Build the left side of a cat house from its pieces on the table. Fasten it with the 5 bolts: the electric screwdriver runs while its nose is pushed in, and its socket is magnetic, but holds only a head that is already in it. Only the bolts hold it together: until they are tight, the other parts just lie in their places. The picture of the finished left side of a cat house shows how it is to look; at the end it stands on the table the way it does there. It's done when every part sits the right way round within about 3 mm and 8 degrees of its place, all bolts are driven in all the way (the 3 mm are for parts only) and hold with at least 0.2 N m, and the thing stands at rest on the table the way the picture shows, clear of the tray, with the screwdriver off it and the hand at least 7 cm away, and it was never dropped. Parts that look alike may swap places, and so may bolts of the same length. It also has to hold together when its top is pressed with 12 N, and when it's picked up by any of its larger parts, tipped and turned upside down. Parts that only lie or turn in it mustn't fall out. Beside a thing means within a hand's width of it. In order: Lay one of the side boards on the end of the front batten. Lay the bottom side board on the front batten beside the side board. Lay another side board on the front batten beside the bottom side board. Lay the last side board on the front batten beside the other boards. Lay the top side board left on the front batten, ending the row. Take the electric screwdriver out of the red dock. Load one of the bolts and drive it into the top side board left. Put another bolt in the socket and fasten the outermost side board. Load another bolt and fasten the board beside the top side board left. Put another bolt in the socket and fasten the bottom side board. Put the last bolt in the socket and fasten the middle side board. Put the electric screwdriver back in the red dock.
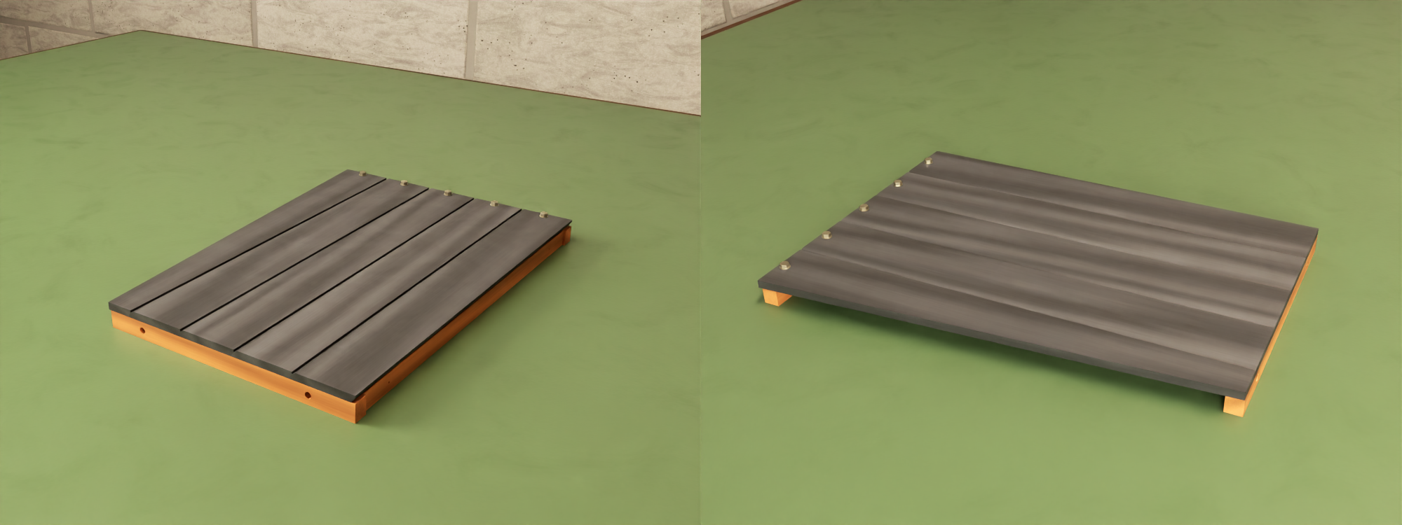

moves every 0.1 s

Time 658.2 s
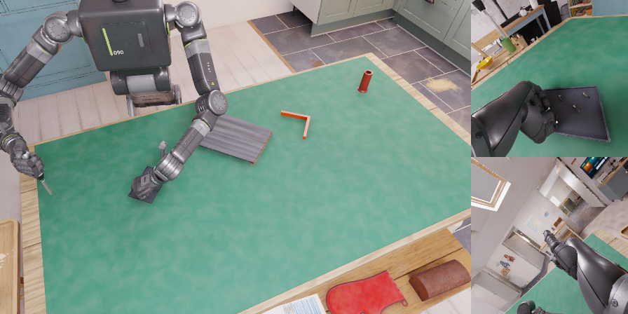C550 R365694409600497496496495400000t565595580i522549578m505547577r488545576l471548577e285710506 L417771433497598521599500512004t517467606i518439608m506456574r490460566l479461560e478717492

L502496501502509500500
L501495501503504500500
L500493500503502500500
L499492496504503500500
L498493491506504500500
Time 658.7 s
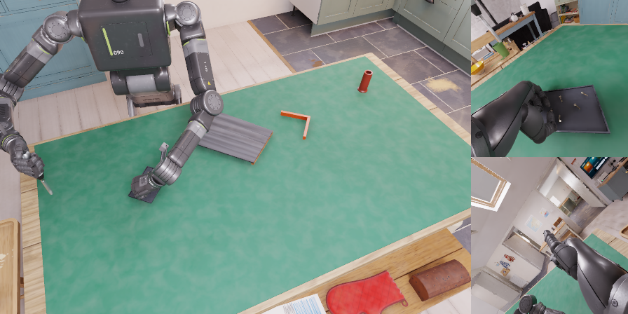C550 R365694410600497496496495400000t565595580i522549578m505547577r488545576l471548577e285710506 L417768432499596526600500504004t517467606i518439608m506456574r490460566l479461560e474713488

L497494487507504501500
L497494486506504500500
L498495491504503500500
R501498502
L501498500501500500500
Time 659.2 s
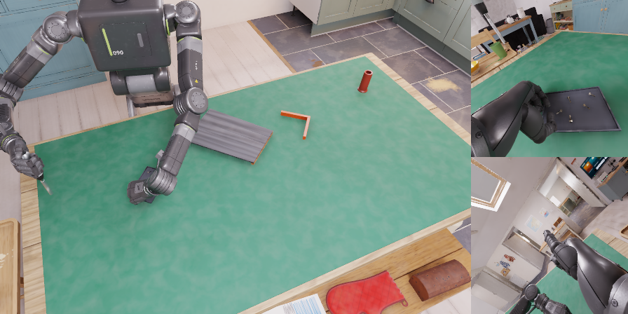C550 R365694409600497496496495400000t565595580i522549578m505547577r488545576l471548577e285710506 L415766427500594534600500499004t517467606i518439608m506456574r490460566l479461560e461704479

hold
L501498501
hold
hold
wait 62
L501500503500498500500
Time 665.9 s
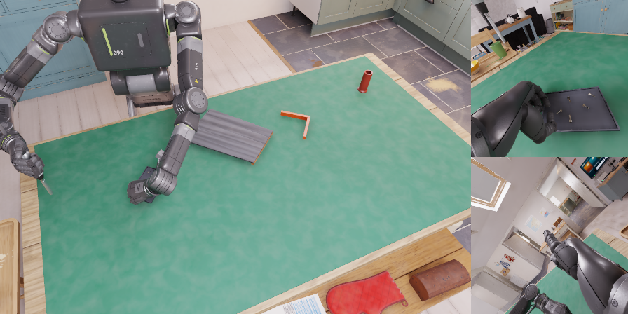C550 R365694409600497496496495400000t565595580i522549578m505547577r488545576l471548577e285710506 L415766427500594535600500499004t517467606i518439608m506456574r490460566l479461560e461703479

L501501506500496500500
L502504509499494500500
L502506510499494500500
L502508508500495500500
L501508505
